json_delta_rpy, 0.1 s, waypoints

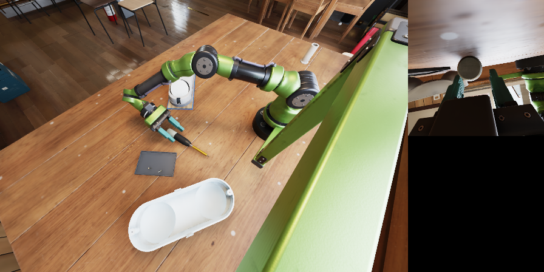R 283 315 38, -88 -10 -47, 12 -99 0, 50. Camera 21 451 527, 30 -36 -88, -77 -64 0

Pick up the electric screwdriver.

{"arm": {"position": {"x": -22.8, "y": -0.8, "z": -18.0}, "rotation": {"roll": 0.6, "pitch": -0.2, "yaw": 0.6}}}
